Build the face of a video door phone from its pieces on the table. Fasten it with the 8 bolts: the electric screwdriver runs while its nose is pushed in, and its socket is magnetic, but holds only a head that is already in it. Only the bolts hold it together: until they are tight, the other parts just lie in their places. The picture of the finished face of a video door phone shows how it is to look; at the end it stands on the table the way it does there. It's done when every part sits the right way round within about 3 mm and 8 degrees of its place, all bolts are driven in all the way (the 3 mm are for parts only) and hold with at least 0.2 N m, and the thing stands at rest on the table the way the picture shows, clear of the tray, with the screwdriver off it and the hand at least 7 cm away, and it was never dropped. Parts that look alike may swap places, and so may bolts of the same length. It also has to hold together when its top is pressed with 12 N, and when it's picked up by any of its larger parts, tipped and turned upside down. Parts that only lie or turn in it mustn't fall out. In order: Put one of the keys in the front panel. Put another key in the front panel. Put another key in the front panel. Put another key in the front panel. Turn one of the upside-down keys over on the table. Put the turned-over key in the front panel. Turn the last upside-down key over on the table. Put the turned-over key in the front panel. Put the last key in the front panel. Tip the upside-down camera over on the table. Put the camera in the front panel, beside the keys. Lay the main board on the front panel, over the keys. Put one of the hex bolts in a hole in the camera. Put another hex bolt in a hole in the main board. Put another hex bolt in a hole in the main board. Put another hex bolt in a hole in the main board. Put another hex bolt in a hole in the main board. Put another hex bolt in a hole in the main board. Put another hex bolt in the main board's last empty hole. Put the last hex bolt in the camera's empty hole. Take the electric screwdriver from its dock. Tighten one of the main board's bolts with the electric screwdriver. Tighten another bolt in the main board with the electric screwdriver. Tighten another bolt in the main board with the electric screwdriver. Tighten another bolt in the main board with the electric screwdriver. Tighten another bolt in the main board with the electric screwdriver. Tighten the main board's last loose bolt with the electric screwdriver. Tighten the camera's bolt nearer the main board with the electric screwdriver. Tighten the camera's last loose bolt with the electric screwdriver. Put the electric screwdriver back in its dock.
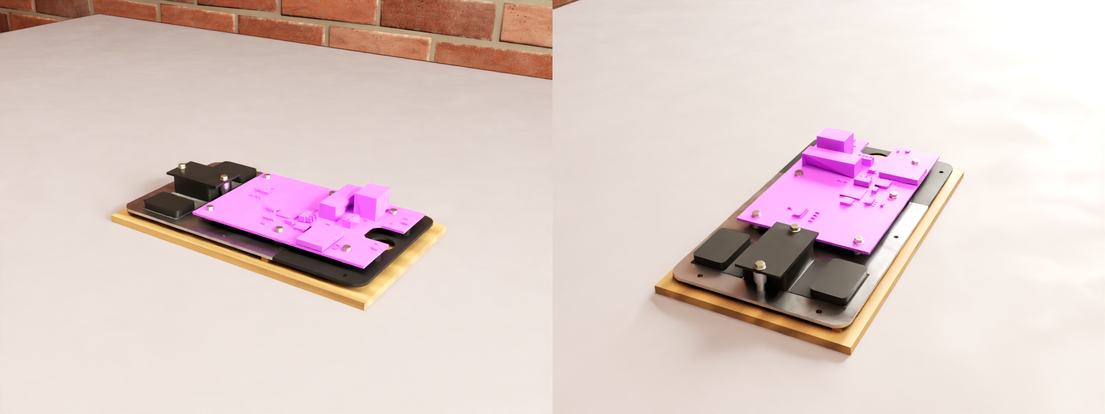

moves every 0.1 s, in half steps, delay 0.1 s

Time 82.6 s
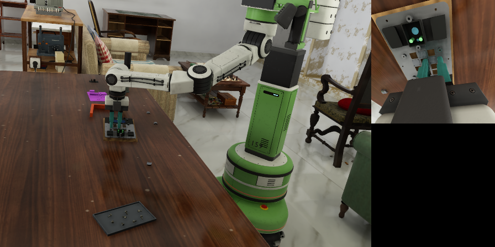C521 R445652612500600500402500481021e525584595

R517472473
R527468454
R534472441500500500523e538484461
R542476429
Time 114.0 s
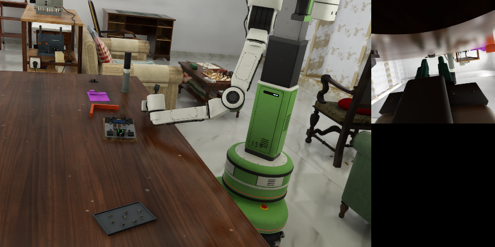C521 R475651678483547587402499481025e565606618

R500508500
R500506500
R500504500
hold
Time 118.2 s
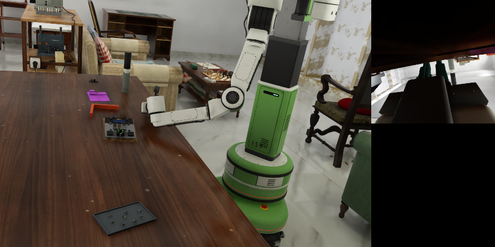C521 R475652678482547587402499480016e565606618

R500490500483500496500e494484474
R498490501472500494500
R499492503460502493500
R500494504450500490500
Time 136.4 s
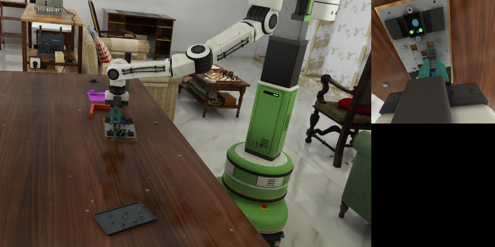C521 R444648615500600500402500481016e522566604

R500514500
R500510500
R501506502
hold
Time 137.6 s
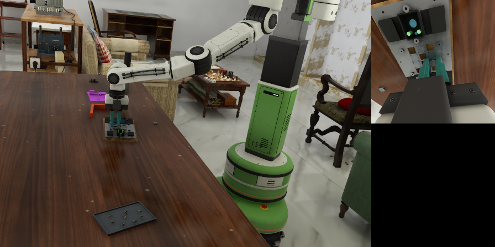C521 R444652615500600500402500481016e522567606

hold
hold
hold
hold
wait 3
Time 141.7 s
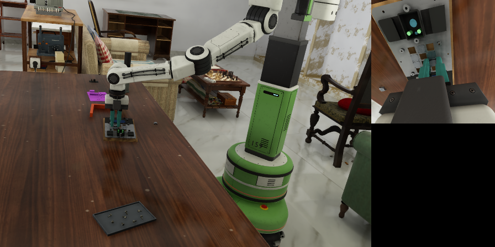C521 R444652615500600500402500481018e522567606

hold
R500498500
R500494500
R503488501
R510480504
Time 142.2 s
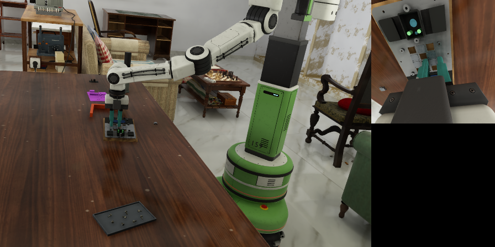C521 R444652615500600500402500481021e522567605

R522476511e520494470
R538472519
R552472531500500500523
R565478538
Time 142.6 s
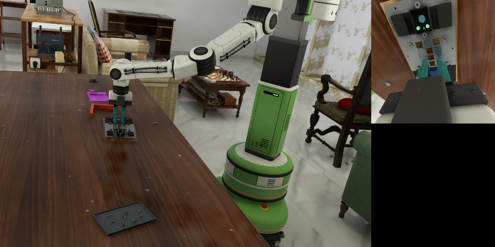C521 R449647618500600500402500481021e526567600

R575484545e552512463
R581490549
R583496550
R583504548e546522481
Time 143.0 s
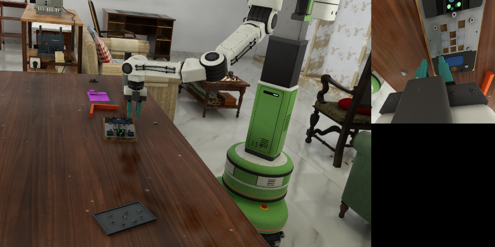C521 R464643627499600499402499481031e537569592

R580508547
R570512543
R558512535e528516495
R542510524
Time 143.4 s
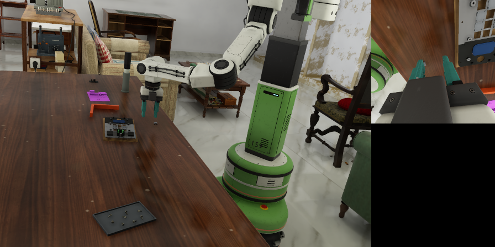C521 R480645637499600500402499481044e547575589

R528508516
R515506509
hold
hold
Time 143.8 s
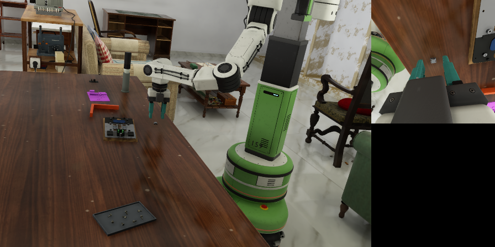C521 R487647640500600500402500481044e550576589

hold
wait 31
R500498500503500501500
R501498502509500501500
R501500502517500504500
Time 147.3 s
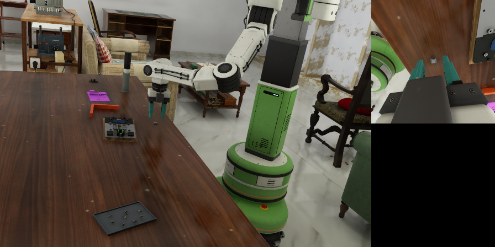C521 R487647641500600500402500481044e550577589

R499502503526500506500
R498502505538502508500
R499502507549502508500
R500502506556502509500e570542512
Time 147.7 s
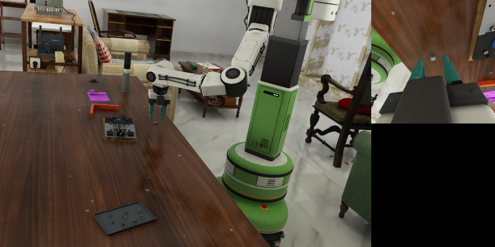C521 R486647641496598519402499482044e559581588

R500504506558502510500
R499504507560504510500
R499504509560504510500
R499506509556502509500
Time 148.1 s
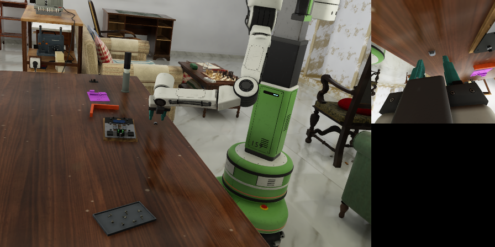C521 R486647643490581558401500484044e572590593

R500506506549502508500
R500504504540502507500
R500502504528502506500
R502502504519500503500
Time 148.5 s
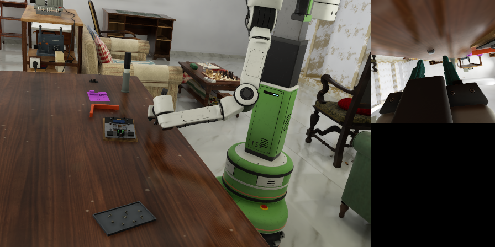C521 R486648644487554583401499485044e574598602

hold
hold
hold
hold
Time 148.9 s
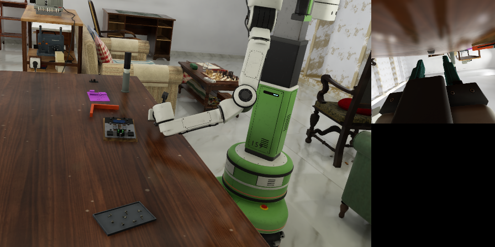C521 R486648645486547587401499485044e573600604

R500500500
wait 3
R500500500500500500481
R500502500
R498504501
R499508503
R501510502
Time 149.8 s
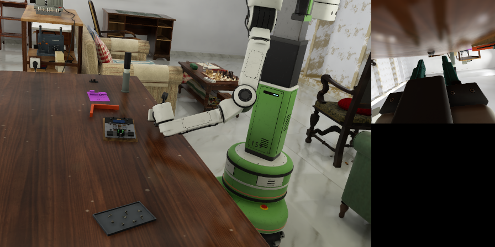C521 R486649645486547587401499485036e573600604

R500512500
R500510500
R500508500
R500508500
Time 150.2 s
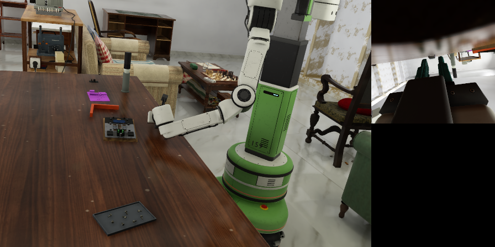C521 R486651645486547587401499485025e572600605

R500506500
R501504502
hold
hold
hold
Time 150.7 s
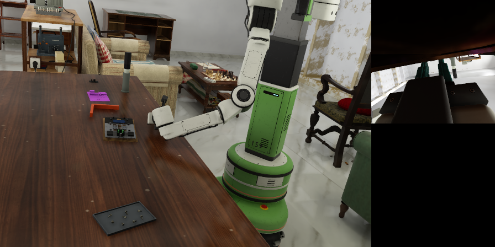C521 R486652645486547587401499485025e572600605

hold
hold
R500502500499500498475
hold
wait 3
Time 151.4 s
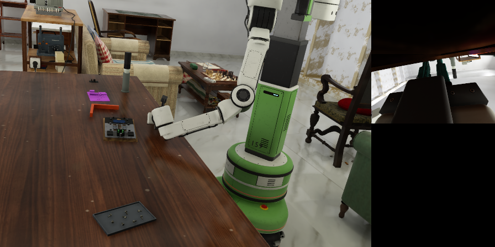C521 R486652645486547587401499485017e571600605

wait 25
R503500501
R503496501496502500500
R502492504488502498500e507490484
R499490503481500497500
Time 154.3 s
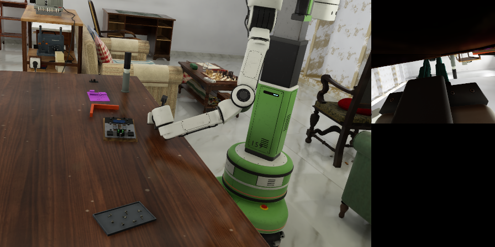C521 R486652645487548587401499485016e572600605

R501490502470500495500
R502490504459500495500
R500492504448500494500
R498496505442500491500
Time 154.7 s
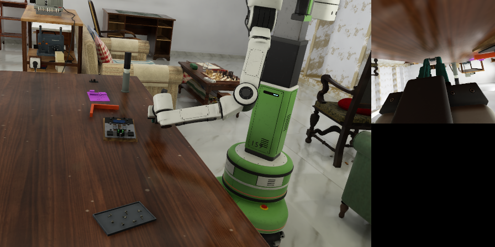C521 R486651646489566575401499486016e574596599

R498498505440500492500
R498498505440500492500e435444464
R500498506440500492500
R500498506442500490500
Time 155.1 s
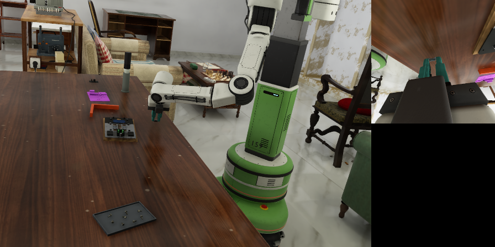C521 R486651646494591540401499486016e565586590

R500500506442500490500
R499500507440500492500
R498502505439500493500
R499504507440500492500e397474564
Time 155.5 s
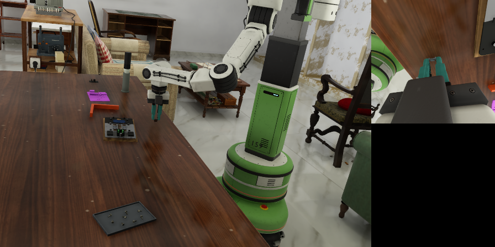C521 R486651647500600498401500486016e545577592

R500506506442500491500
R500506506447500492500
R500506504456500494500
R500506504468500496500
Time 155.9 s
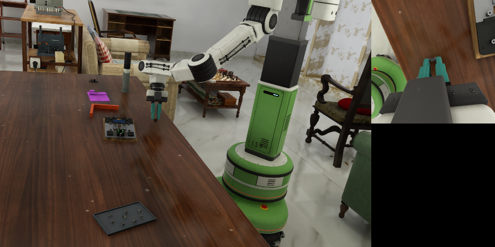C521 R485652648506590457401500486016e525574607

R501508502481500497500
R500508500
R500508500498500501500
hold
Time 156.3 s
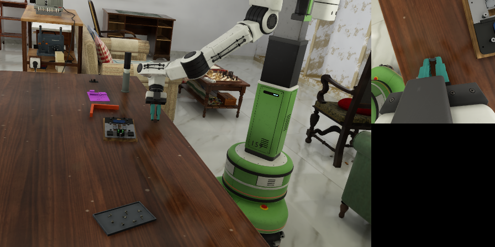C521 R485653648508582443401500486016e520574616

hold
R502500499
hold
hold
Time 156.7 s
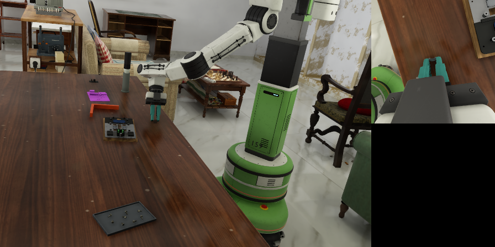C521 R485654648508582443401500486016e520575616

R500500500
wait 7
R500500500500500500514
hold
hold
hold
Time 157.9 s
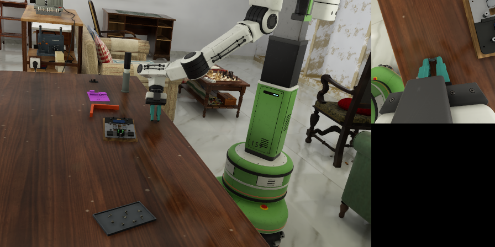C521 R485654648508582443401500486022e520575616

hold
hold
R502498499
R502496499
R500490500502500499500
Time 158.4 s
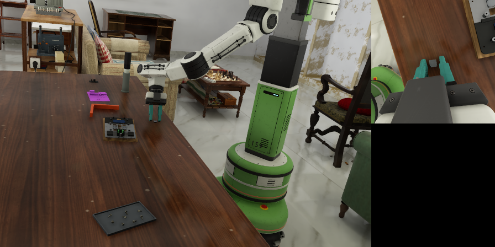C521 R485654648508582443401500486030e520575616

R500486500507500501500e501488482
R499484498519500503500
R500484496529500503500
R502486495541500505514
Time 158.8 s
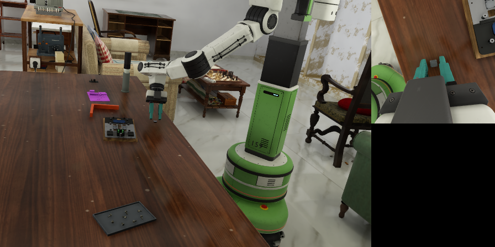C521 R485652648507585449401500486030e521573612

R502490495548500506500
R501494493551500507500
R500496494546500507500e576512443
R500498496537500506500
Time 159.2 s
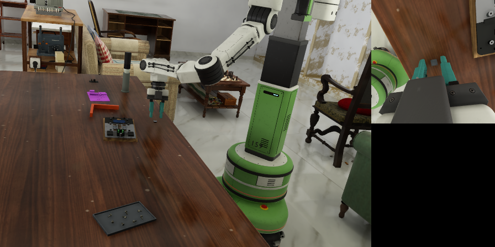C521 R486649647503598479401500486039e535575597

R501498497525500503500
R501500497515500500500
hold
R500500500
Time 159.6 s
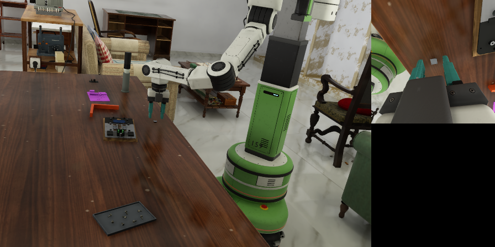C521 R486649647500600499401500486044e545577591

hold
hold
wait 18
R500500500501500502483
R500502504
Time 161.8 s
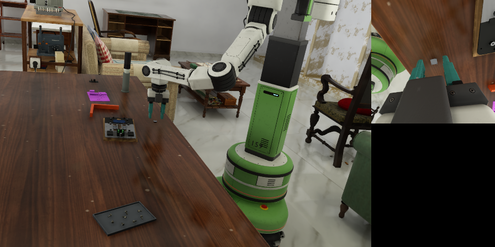C521 R486649647500600500401500486044e546577591

R499508509500500500500
R498514512
R498516512
R499516509
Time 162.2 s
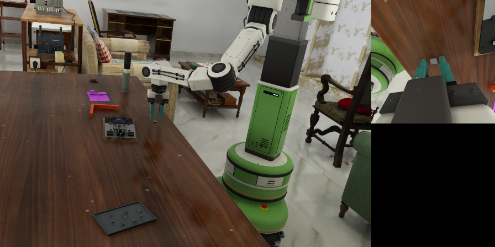C521 R485651648500600500401500486027e545578592

R502516504
R500514500
R500514500
R501512502e496498502
